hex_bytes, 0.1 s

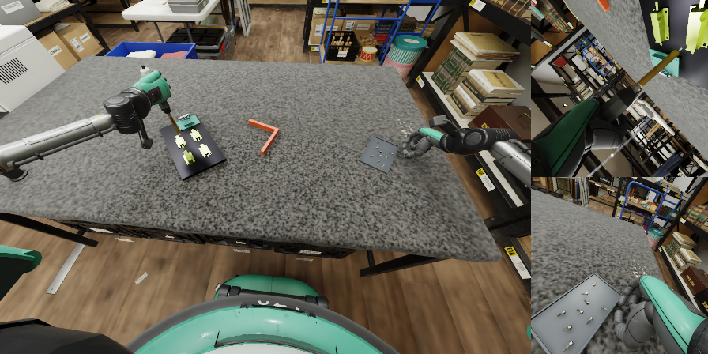R 463 485 421, -29 95 10, 35 1 94, 1, tips 17 35 106, 18 59 108, 6 44 74, -10 40 66, -21 39 60. L -364 305 548, -64 7 76, -76 -17 -63, 0, tips 35 -64 103, 20 -39 66, 5 -38 67, -9 -33 63, -21 -31 61. Base. Camera 508, -1 83 55, 100 1 0

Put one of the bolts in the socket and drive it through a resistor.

800800800800800800FC48008008008008008008008008008008008008008008008117FF808800800800FFF800800800800800800800800800800800800800800800800800800
